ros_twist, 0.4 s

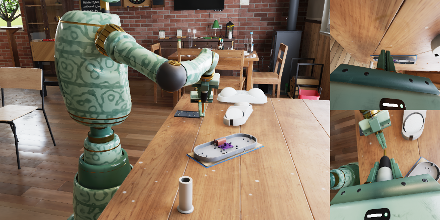R 452 -200 201, 20 53 -82, 90 -43 -6, 30. L 489 -98 70, -23 -63 -74, 94 -34 0, 2. Base. Camera -52 -1305 542, 26 91 -32, 96 -29 -2

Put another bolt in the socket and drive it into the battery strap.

right_twist: {linear: {x: 0.001, y: 0.004, z: -0.004}, angular: {x: 0.00, y: 0.00, z: 0.00}}
right_gripper: {position: 0.000}
left_twist: {linear: {x: 0.000, y: -0.003, z: -0.003}, angular: {x: -0.02, y: 0.01, z: 0.01}}
left_gripper: {position: 0.000}
cmd_vel: {linear: {x: 0.000, y: 0.000}, angular: {z: 0.000}}
